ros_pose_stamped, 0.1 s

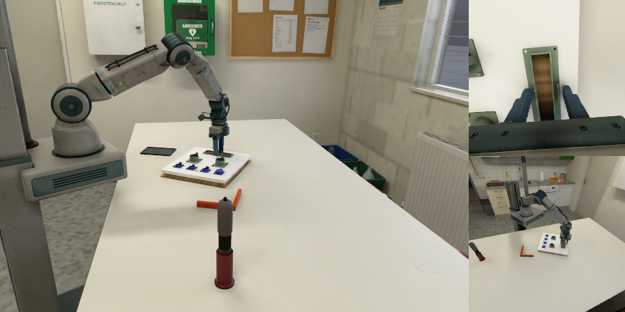R 649 3 48, -1 -1 -100, 87 50 -1, 49. Base. Camera -253 -1186 569, 60 72 -34, 77 -64 2
pose: {position: {x: 0.6494, y: 0.0033, z: 0.0483}, orientation: {x: -0.502, y: -0.865, z: 0.007, w: 0.002}}
gripper: {position: 0.0489}
base: {forward: 0.0000, left: 0.0000, turn_left: 0.000}

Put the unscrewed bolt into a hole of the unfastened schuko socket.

pose: {position: {x: 0.6486, y: 0.0022, z: 0.0542}, orientation: {x: -0.505, y: -0.863, z: 0.007, w: 0.002}}
